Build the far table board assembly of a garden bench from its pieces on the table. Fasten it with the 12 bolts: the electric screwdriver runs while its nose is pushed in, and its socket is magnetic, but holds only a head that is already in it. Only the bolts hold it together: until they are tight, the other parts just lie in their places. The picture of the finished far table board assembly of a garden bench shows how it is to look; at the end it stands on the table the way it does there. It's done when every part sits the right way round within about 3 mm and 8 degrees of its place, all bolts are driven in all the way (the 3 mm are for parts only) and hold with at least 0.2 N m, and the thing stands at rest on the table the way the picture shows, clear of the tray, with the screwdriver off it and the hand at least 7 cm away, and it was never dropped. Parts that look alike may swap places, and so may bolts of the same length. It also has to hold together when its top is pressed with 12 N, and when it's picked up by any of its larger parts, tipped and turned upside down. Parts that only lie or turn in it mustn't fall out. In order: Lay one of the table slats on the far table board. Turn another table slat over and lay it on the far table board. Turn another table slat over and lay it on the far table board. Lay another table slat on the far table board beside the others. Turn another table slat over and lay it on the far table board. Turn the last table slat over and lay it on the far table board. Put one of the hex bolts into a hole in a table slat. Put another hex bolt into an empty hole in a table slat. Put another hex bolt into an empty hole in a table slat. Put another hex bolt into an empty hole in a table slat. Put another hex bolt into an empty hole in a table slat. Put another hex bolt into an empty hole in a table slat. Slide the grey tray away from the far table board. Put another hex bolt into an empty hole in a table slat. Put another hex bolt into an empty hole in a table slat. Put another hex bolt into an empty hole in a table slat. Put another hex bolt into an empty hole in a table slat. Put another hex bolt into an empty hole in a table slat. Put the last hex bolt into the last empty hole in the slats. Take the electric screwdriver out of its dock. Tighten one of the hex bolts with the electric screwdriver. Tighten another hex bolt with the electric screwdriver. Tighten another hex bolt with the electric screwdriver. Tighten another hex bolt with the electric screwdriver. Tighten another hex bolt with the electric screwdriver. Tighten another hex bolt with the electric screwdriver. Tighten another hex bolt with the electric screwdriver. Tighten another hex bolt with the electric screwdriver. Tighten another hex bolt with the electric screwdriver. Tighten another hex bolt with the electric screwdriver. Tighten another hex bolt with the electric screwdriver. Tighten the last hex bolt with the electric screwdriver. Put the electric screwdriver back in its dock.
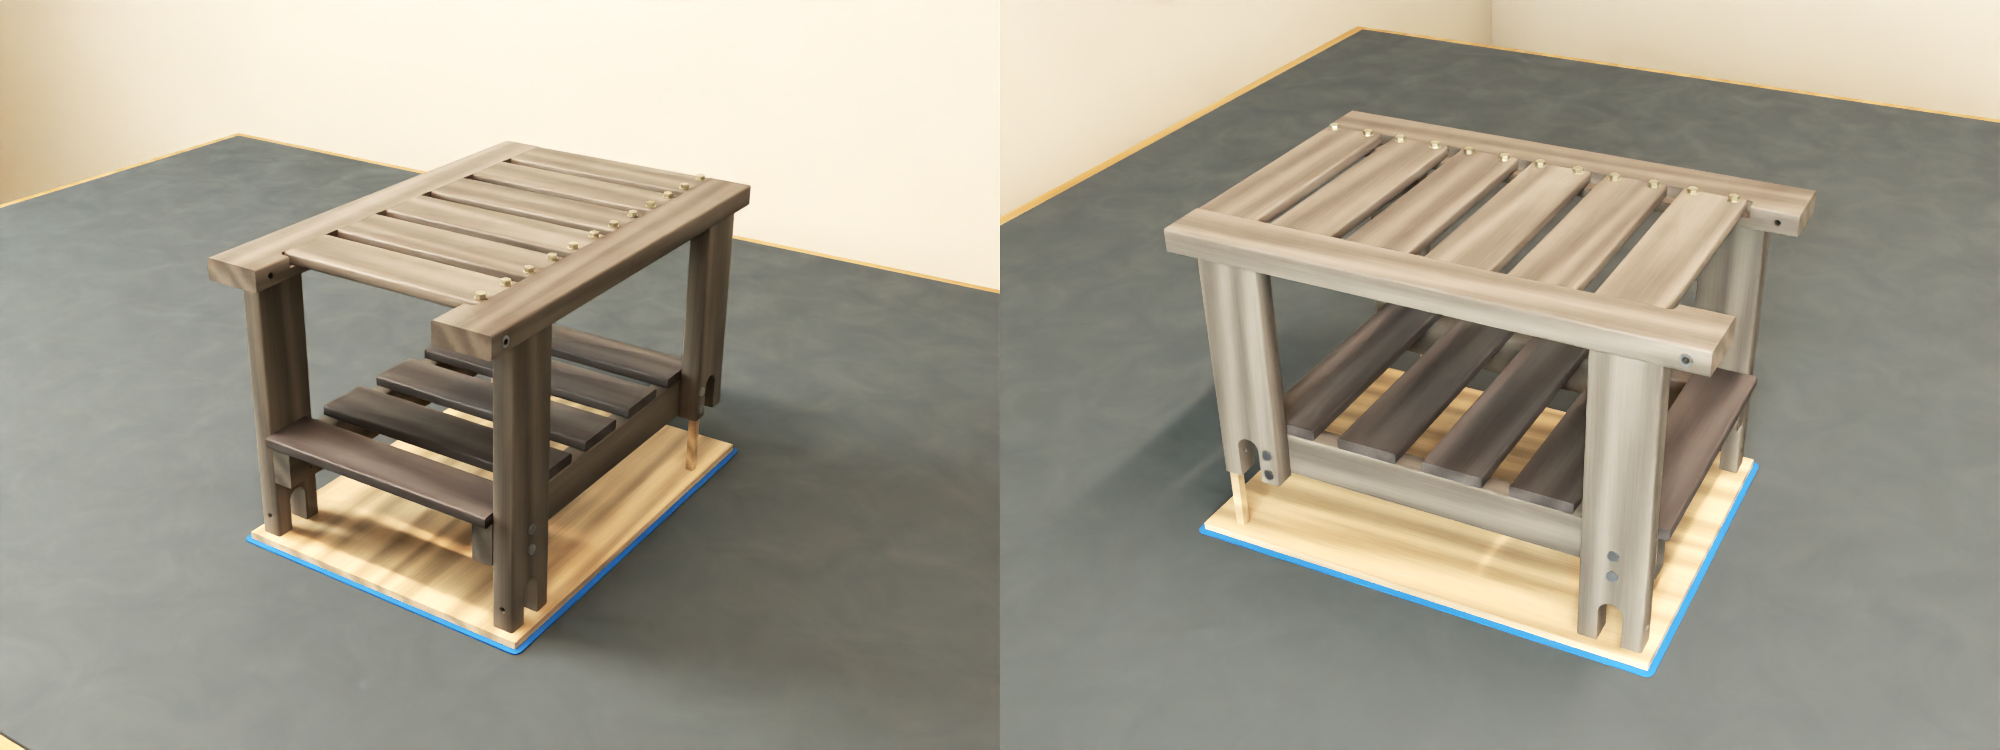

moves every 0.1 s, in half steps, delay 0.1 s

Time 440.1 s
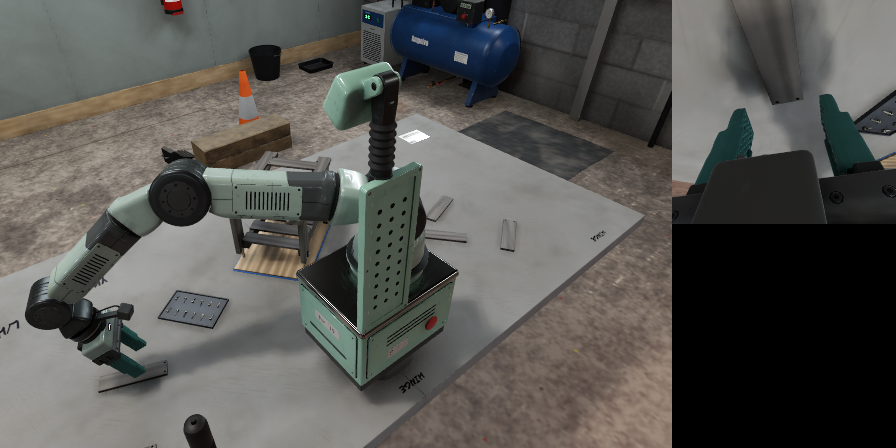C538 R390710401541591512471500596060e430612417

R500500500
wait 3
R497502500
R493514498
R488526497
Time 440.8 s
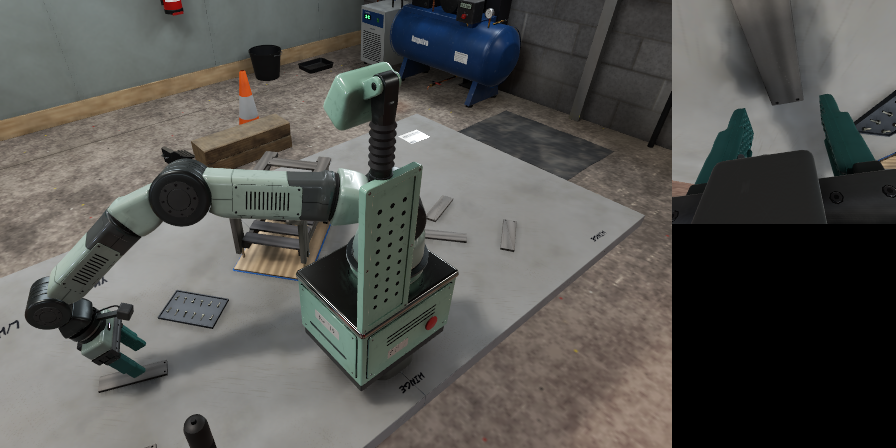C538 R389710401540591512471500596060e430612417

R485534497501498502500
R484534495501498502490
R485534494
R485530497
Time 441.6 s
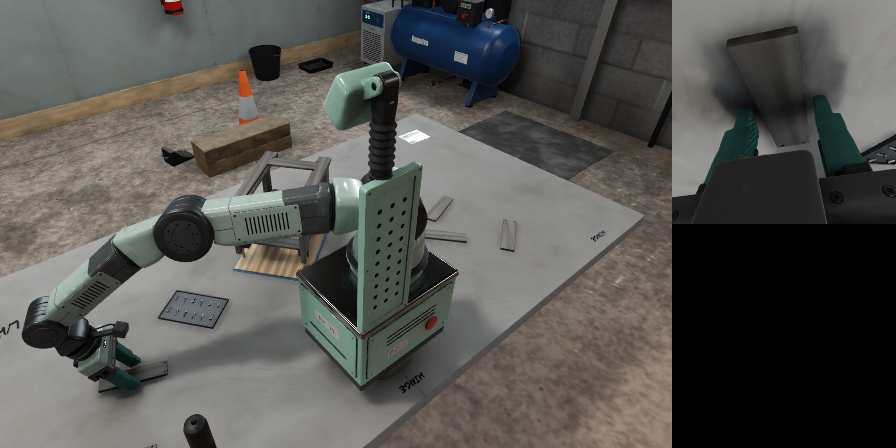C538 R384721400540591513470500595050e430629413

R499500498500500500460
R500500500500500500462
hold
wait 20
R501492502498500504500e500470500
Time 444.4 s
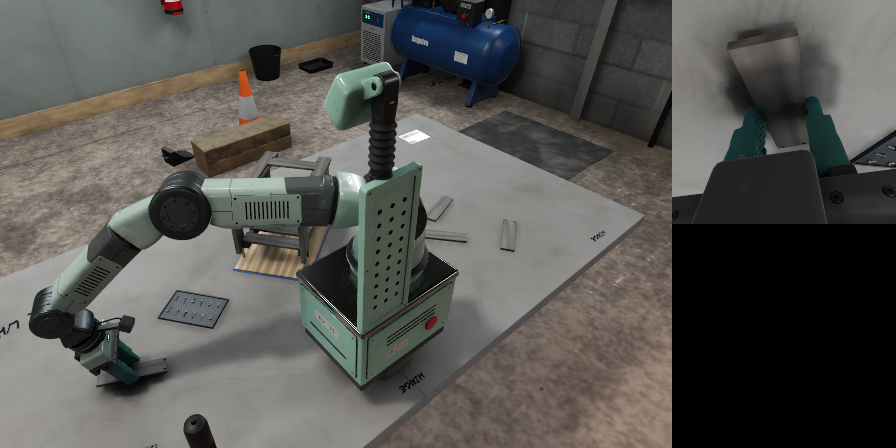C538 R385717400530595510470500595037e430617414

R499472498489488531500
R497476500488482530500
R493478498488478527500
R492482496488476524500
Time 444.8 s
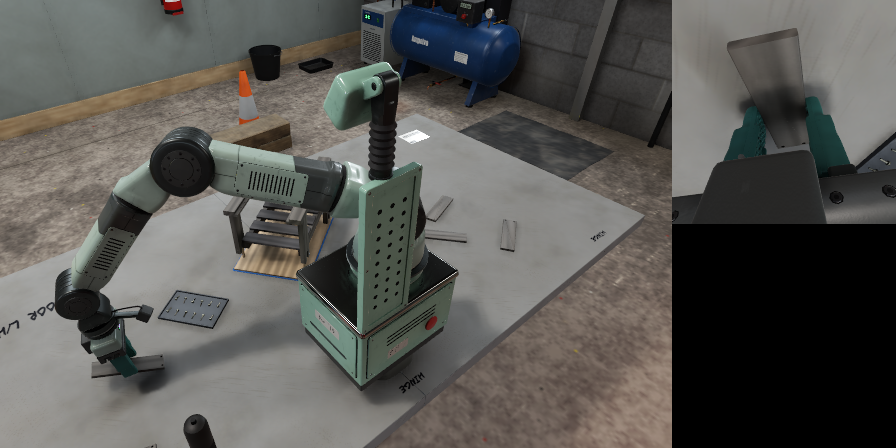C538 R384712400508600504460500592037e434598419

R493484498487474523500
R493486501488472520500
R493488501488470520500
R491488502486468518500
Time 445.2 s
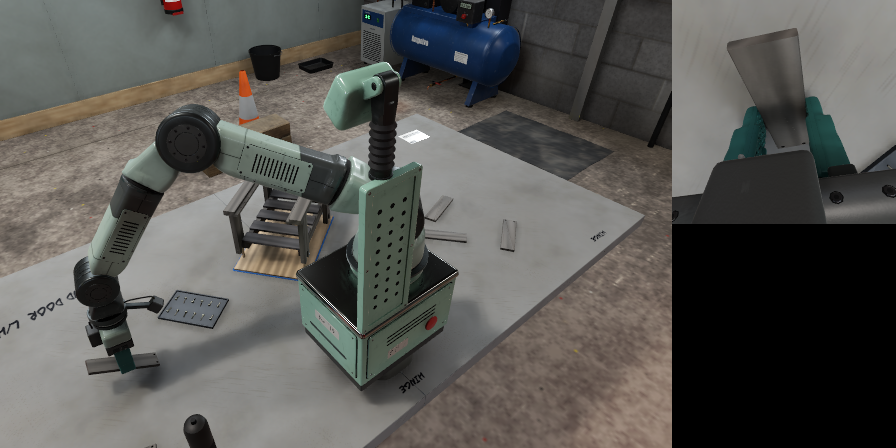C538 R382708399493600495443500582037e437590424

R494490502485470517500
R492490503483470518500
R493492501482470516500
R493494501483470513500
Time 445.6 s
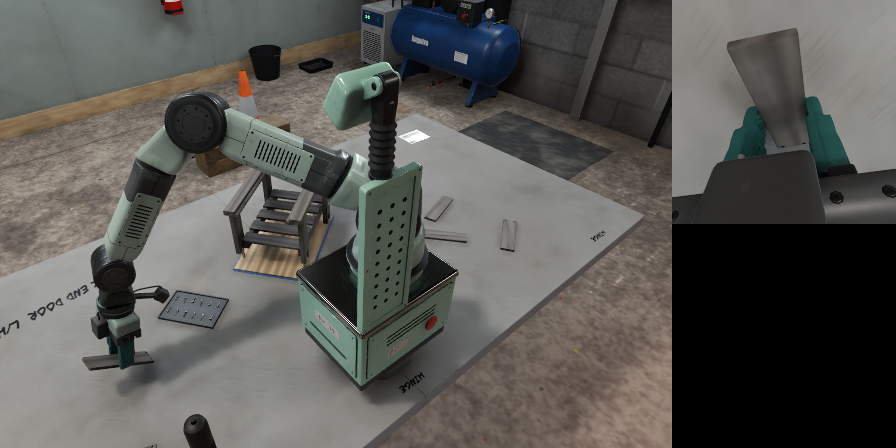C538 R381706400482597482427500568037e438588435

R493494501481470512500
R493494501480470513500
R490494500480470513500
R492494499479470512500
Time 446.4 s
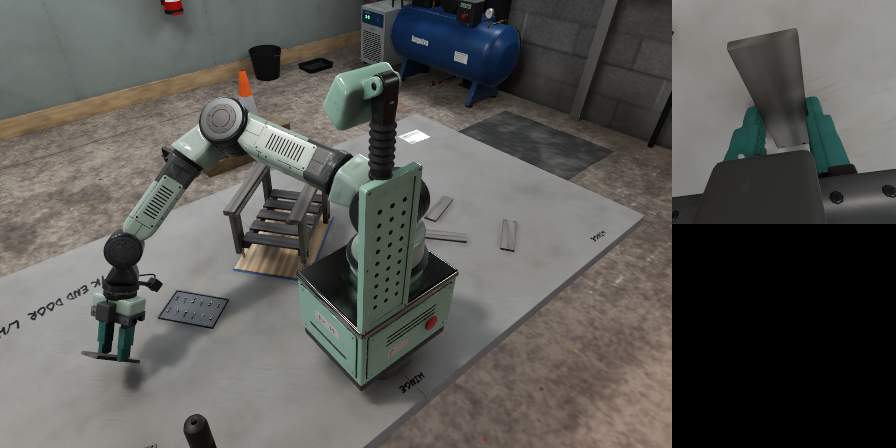C538 R378704400483584448405500530037e442607468

R494498499476470506500
R494498499478472504500
R494498499477470503500
R493498498476472501500
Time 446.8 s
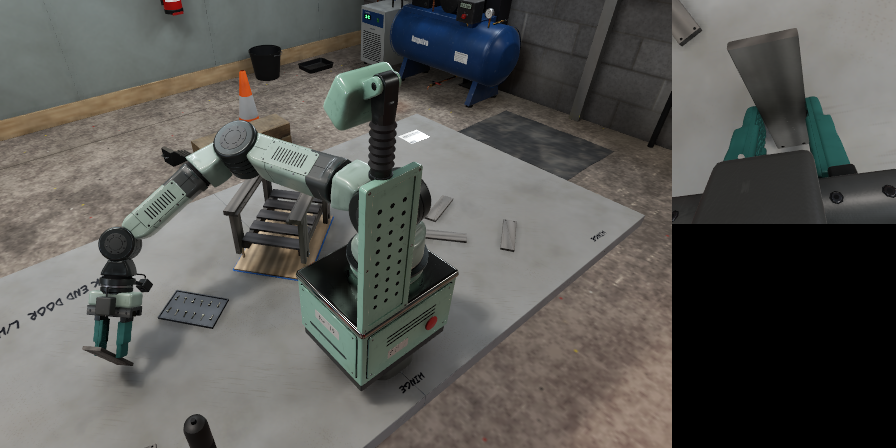C538 R376703400494573432400500509037e445625476

R492500496474472500500
R494500495473476498500
R495502496470478498500
R497504500472484496500
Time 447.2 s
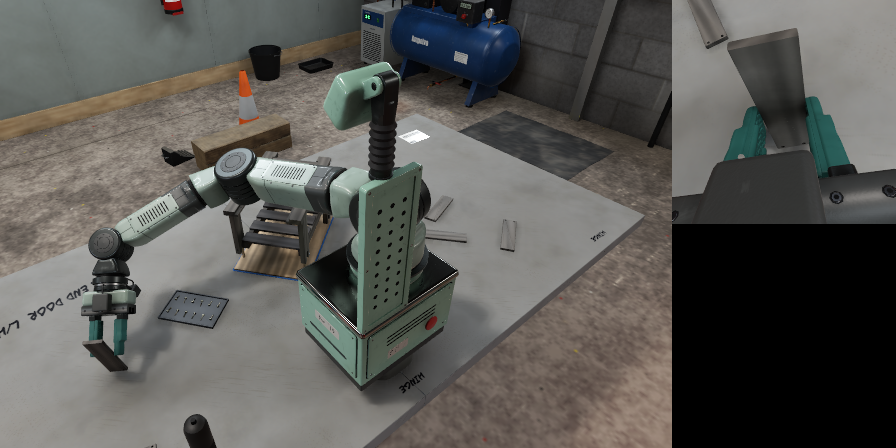C538 R375703399508559420400500490037e443640472

R499504498475490497500
R499502498480494498500
R498502497485496497500
R497502500490498497500
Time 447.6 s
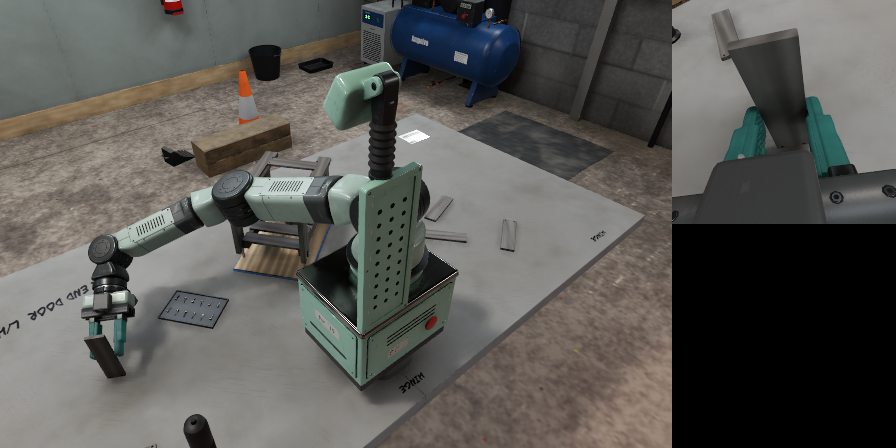C538 R374704399515545412401500483037e441650465

hold
hold
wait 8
R500502500
R500506500
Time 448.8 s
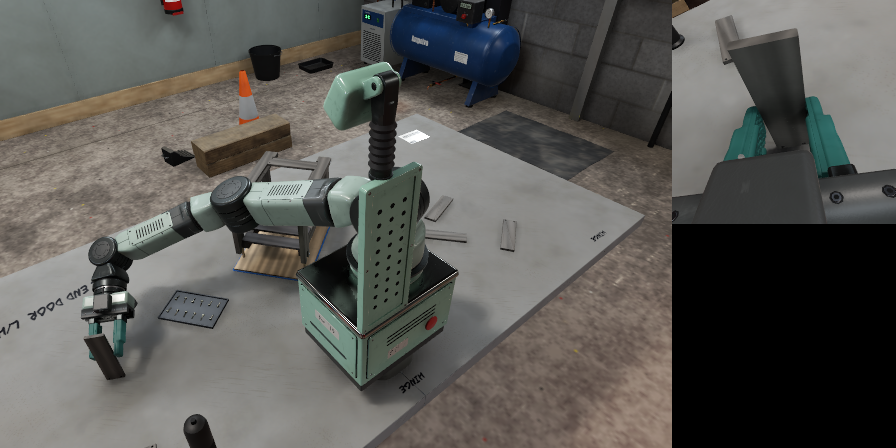C538 R374704399516542411402500482037e441652462

R500510500498500501500
R500510500
R500508500
R500506500
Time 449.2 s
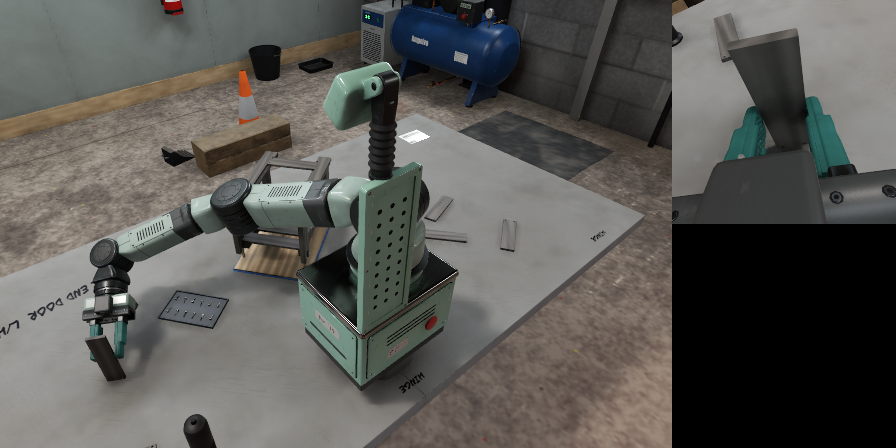C538 R374706399516542410402500482037e441653462

hold
R500500500
hold
hold
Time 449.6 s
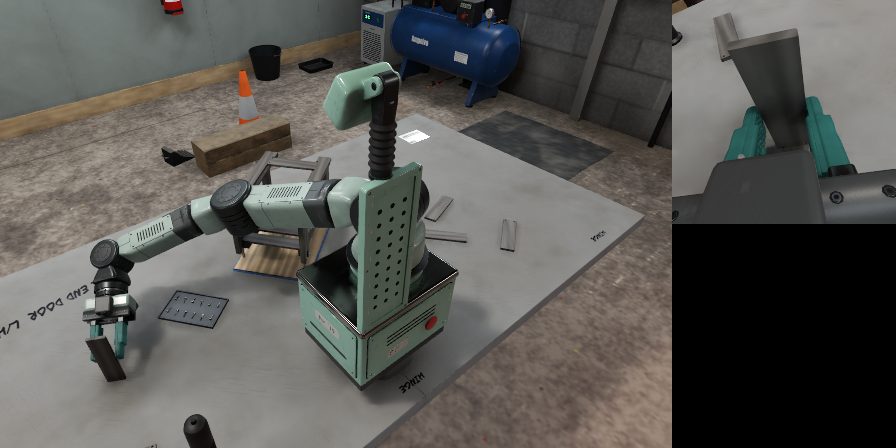C538 R374706399516542410402500482037e441653461

hold
hold
hold
R500500500500500500531
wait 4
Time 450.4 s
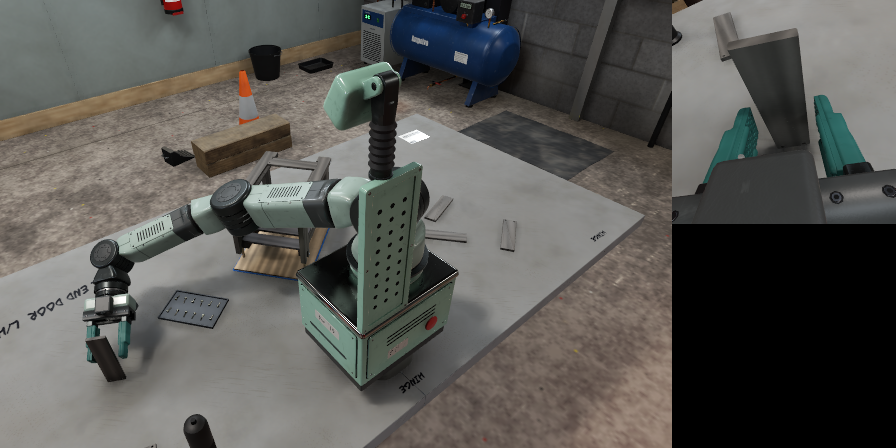C538 R374706399516542410402500482059e441653461

hold
R500500500503500500500
R500498500511500501500
R500494500521500504500
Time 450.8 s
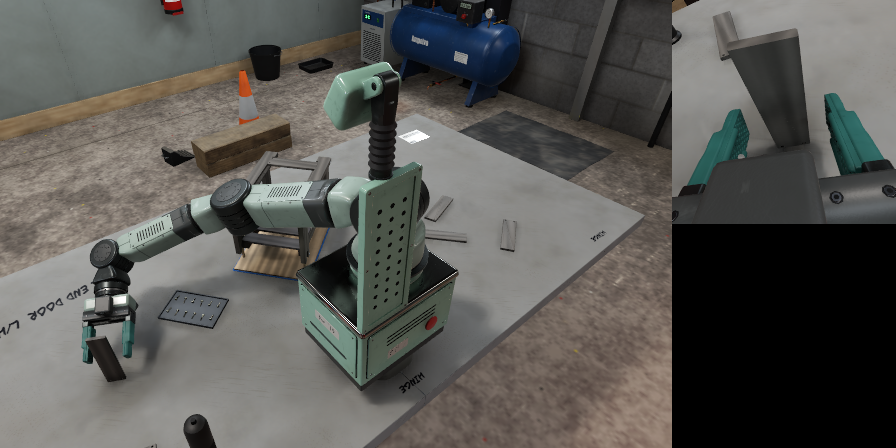C538 R374706399516543411402500482068e441653461

R500490500529500505500
R502490499535500506500
R502490499538500506500
R501490502539500508500
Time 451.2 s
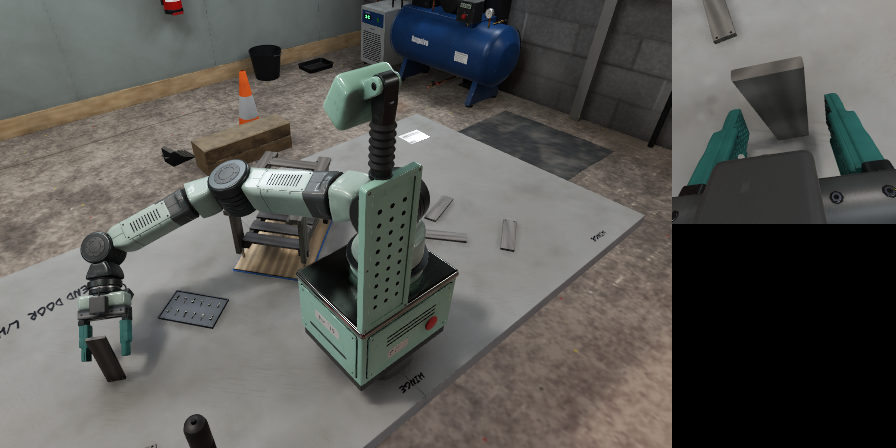C538 R374704399514561422402500482068e440643466

R498490501539500508500
R500492500539500508500
R500492500541500507500
R500490500541500507500
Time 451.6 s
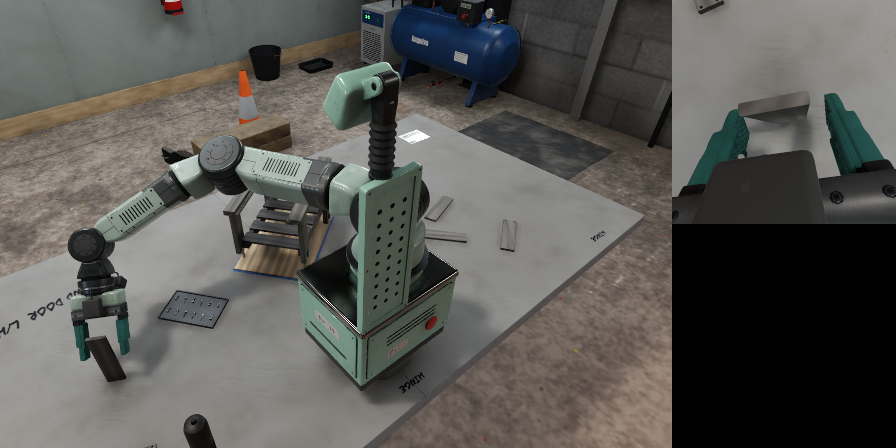C538 R374703399510581442402500482068e438628465

R500492500538500506500
R500492503539500508500
R500494503541500507500
R501494502541500507500
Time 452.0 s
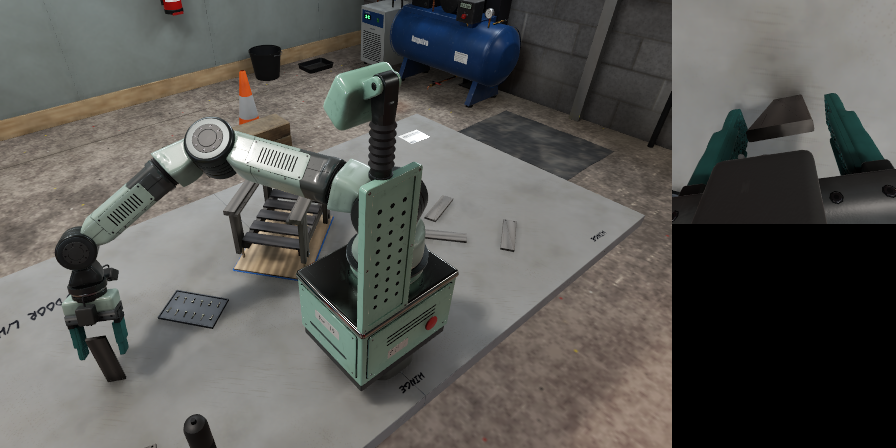C538 R374701399505594467402499483068e436613456

R502496499539500505500e491460439
R499496498539500508500
R497498500541500507500
R497498500539500508500
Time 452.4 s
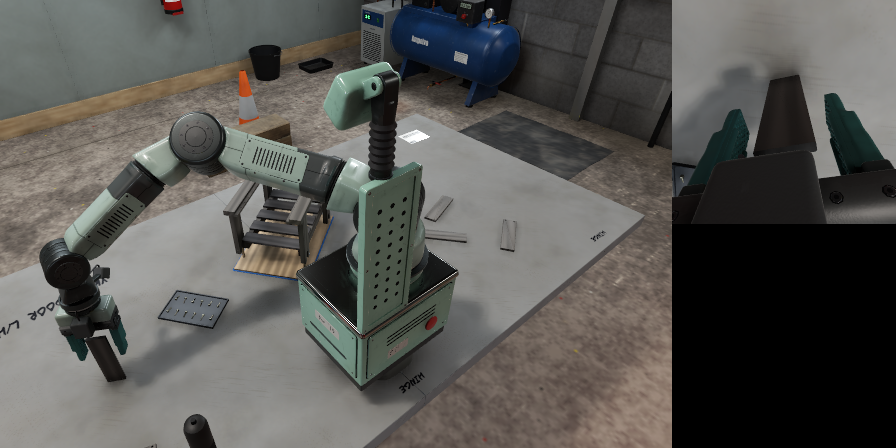C538 R374700399500600495402499483068e434604444

R502500499541500507500
R501500502541500507500
R500500500541500507500
R498500501539500508500
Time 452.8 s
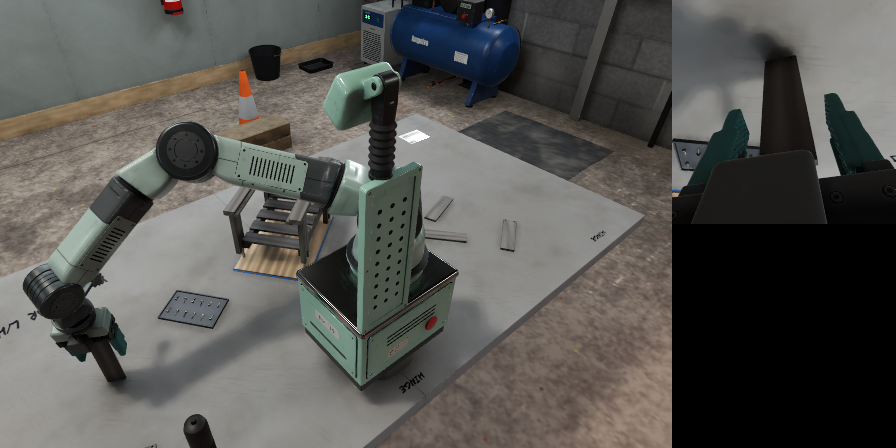C538 R374700400496597523402500483068e433600428

R500502500538500506500
R500504500541500507500
R502504499541500507500
R502504499538500506500
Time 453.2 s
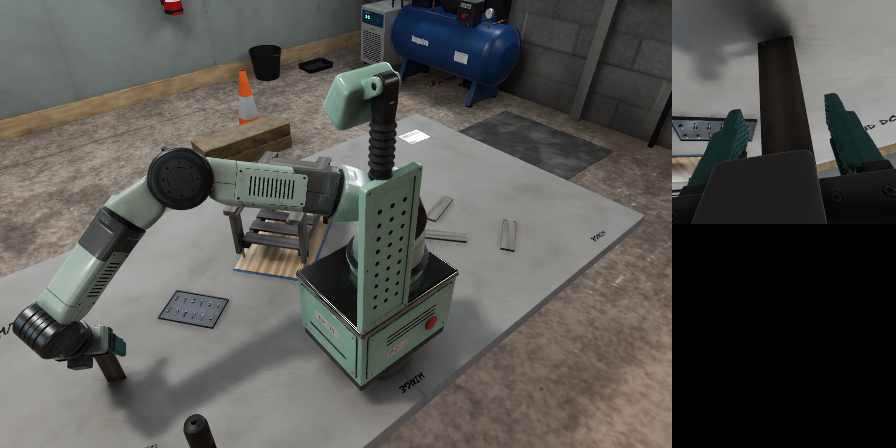C538 R374700399491587549402500483068e433603413

R502506499538500506500
R500508500541500507500
R498508501541500507500
R498510501539498508500
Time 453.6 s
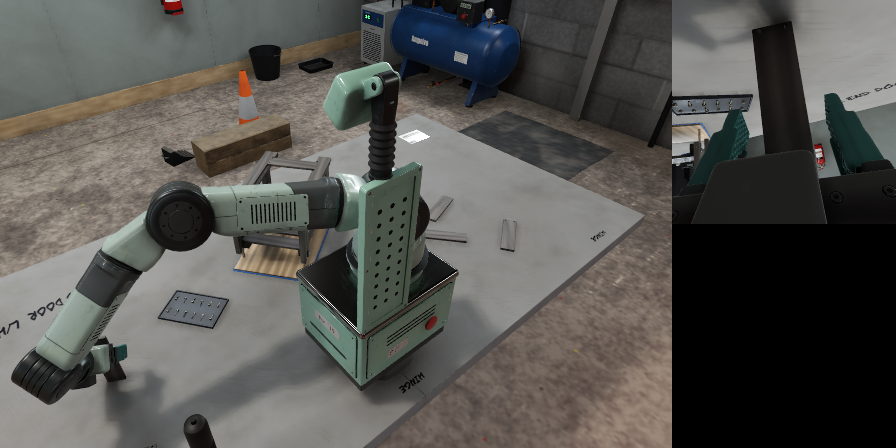C538 R374701399488569571401500483068e434612399

R498508501538498506500
R499506498536500507500
R500506497531500507500
R502506499526500505500
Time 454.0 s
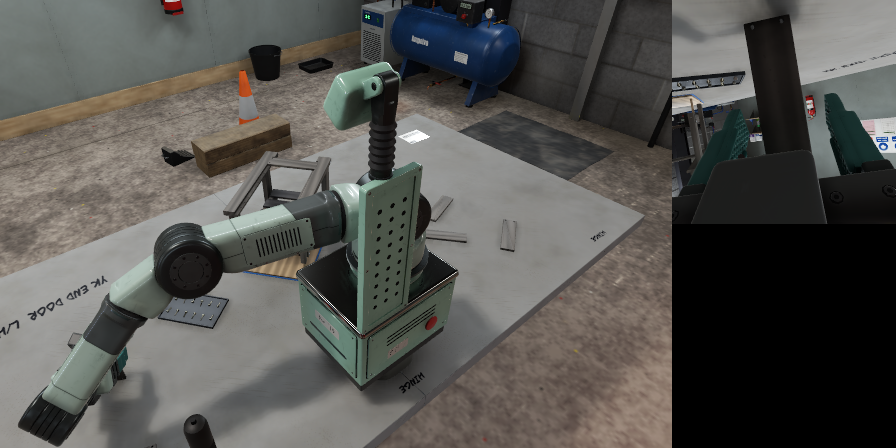C538 R374703399485548586402500483068e436626388

R500504500522500503500
R497502500517500502500
hold
hold
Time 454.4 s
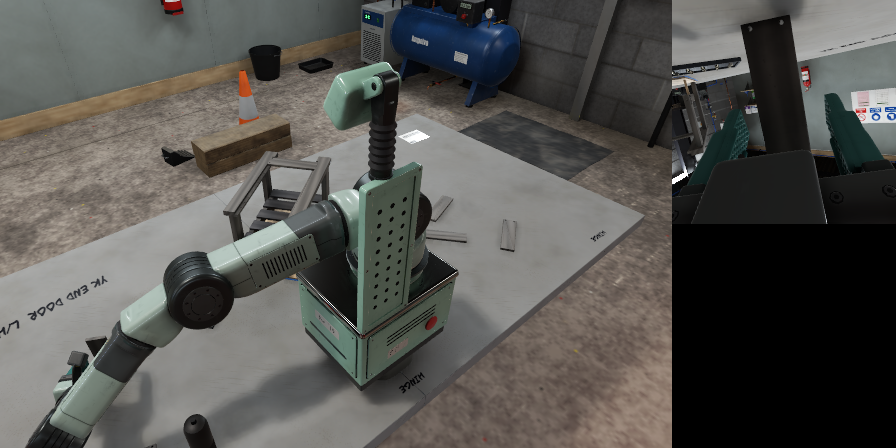C538 R374703399484535592402500483068e439637383

R501500502501500502500
hold
hold
hold
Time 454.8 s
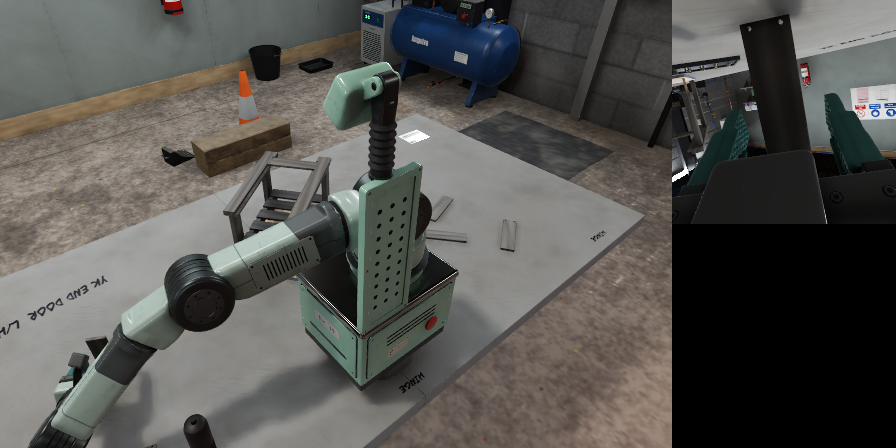C538 R374703399483534593402500482068e440638382

hold
R500500500500500500484
R502500499
hold
R503500498
R502500499500500500460
R500500500499500498460
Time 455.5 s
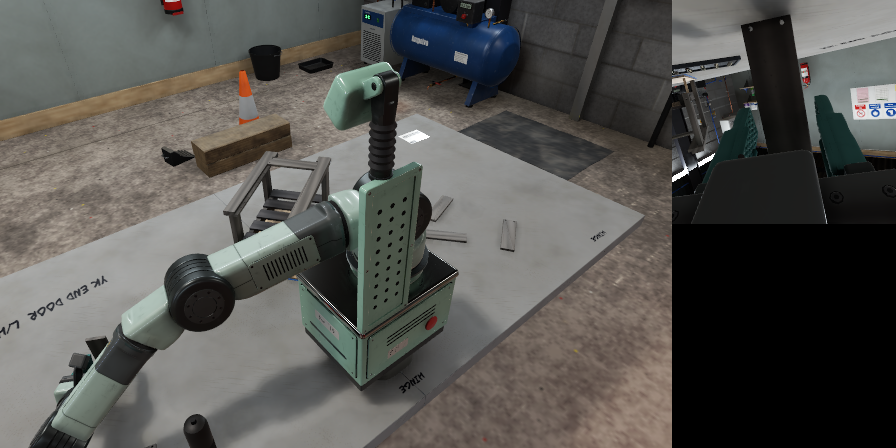C538 R374703399483534593402500482052e440638382

R500500500499500498490
R500500500500500500490
R500500500501500502490
hold
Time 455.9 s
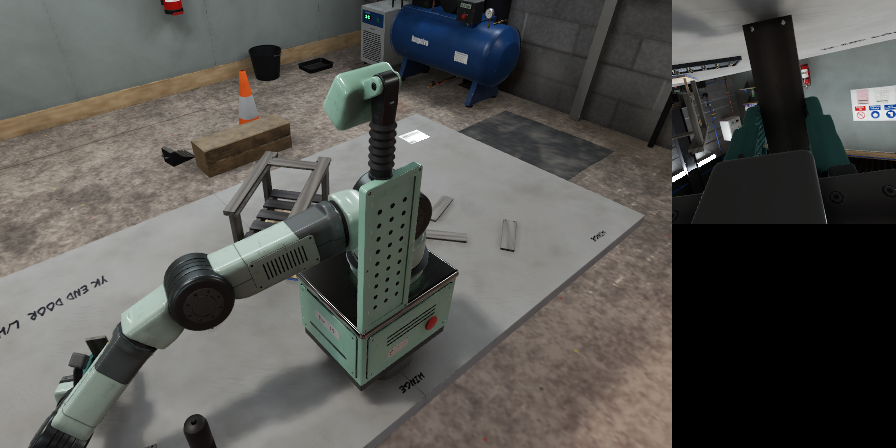C538 R374703399484534592402500482037e440638382

R500500500500500500500
hold
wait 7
Re505496491
hold
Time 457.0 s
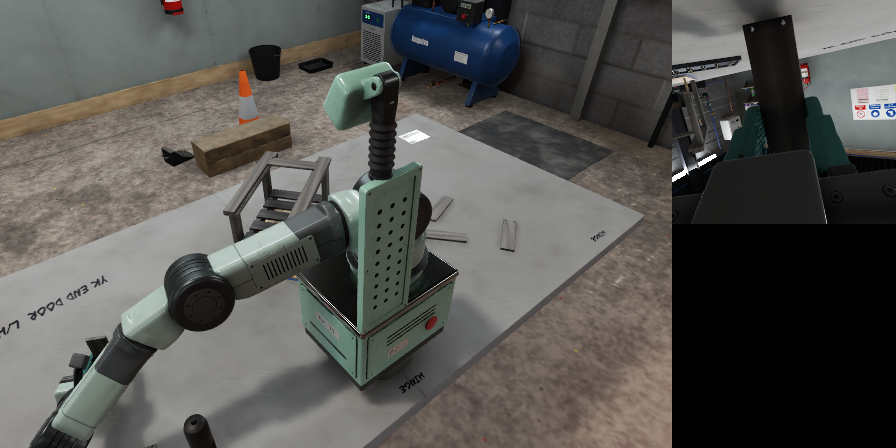C538 R374703399484534593402500483037e440638382

hold
hold
R500500500
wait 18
R501492502
R502478506
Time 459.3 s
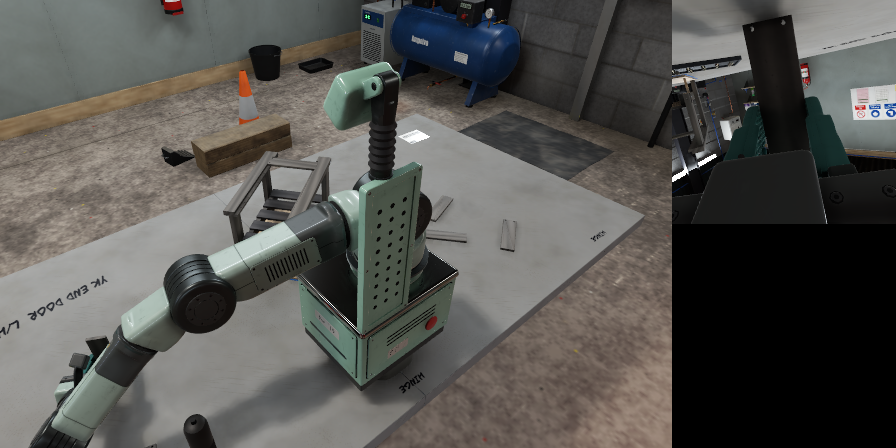C538 R374703399484534593402500482037e440638381

R510462520499502498500
R522452538497504500500
R537446555492510499500
R550444565488518497500
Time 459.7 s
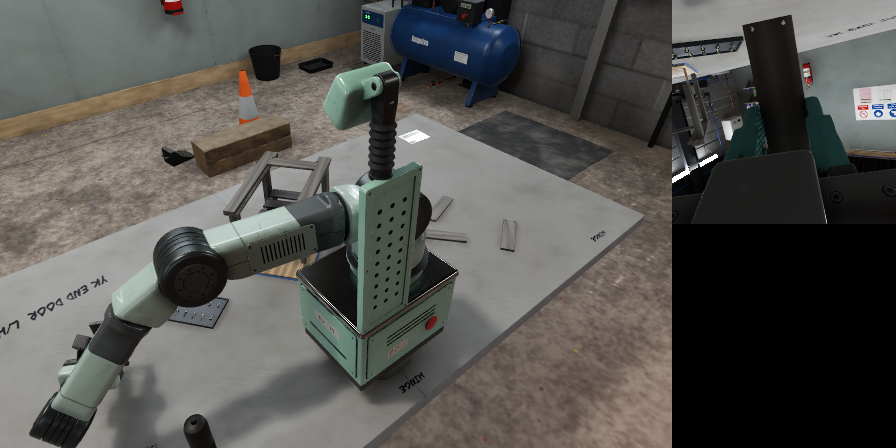C538 R377695404485535592401500484037e439625383

R555446568483524498500
R554452567479528499500
R552458564477532500500
R551464559476534501500
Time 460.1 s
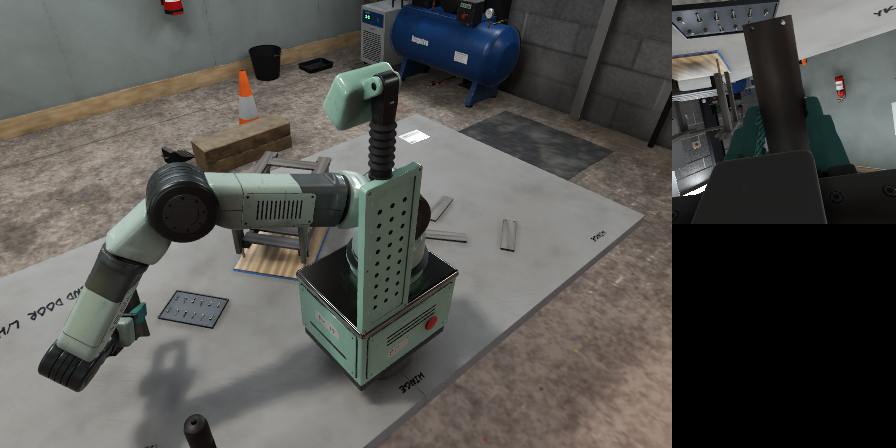C538 R388685418500547588400500500037e438602394

R548468556476534501500
R544470554475532504500
R544470557476532506500
R542472558476532506500
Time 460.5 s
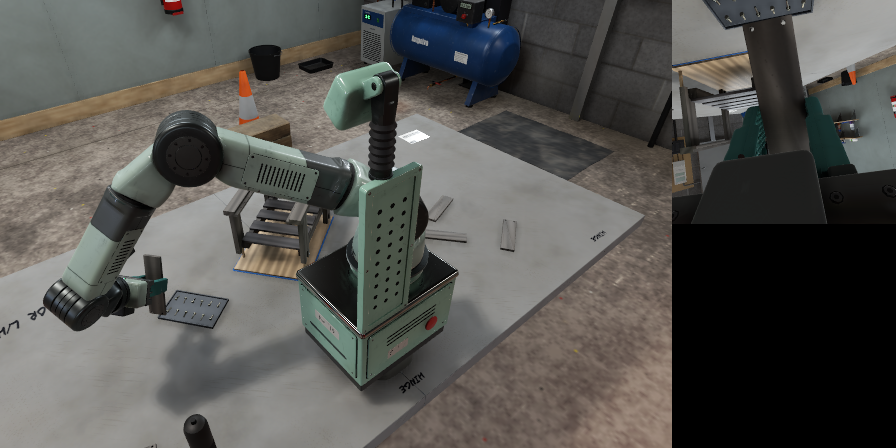C538 R398678430518562576403499523037e440587409

R542474558476532506500
R542476554476532508500
R542474554479532512500
R539474553479532512500
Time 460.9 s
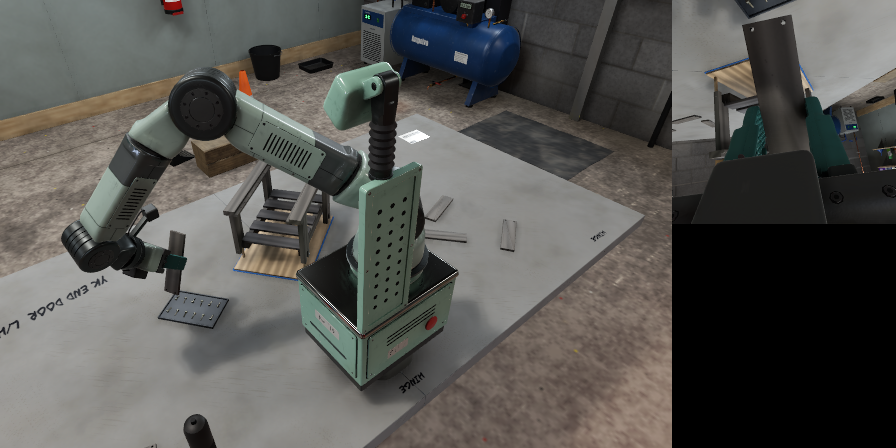C538 R407673442530575559411500545037e445575423

R539476553479532512500
R540478555480532513500
R542480554483530513500
R546478556482532516500
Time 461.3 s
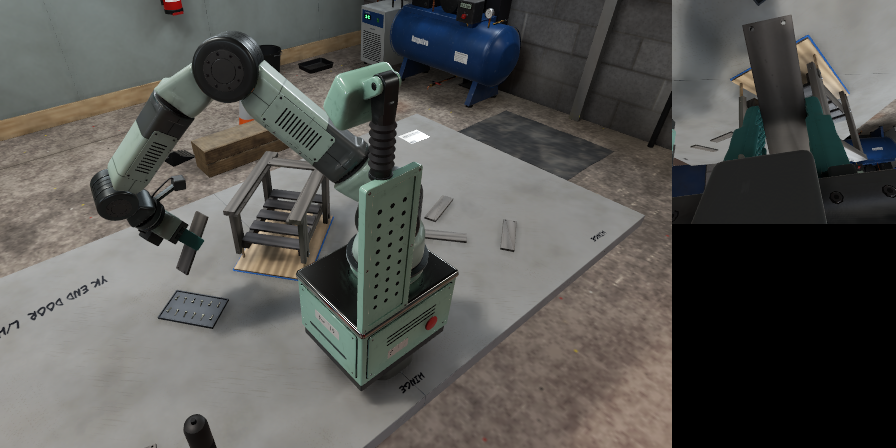C538 R416668453534585540423500564037e454565436

R546480556483532518500
R544482557483532518500
R542484558485530517500
R541482562486532518500
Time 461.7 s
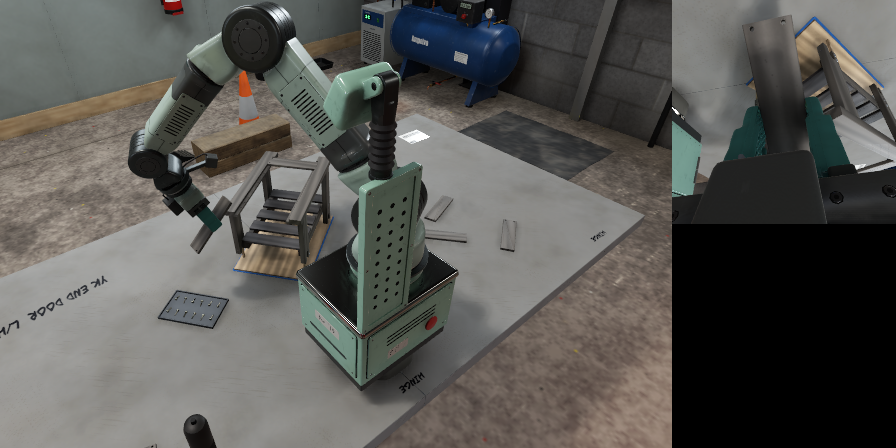C538 R425664464530593522439500580037e466557445

R539482561488530520500
R541480562489532521500
R539482561490530523500
R539486563492532522500
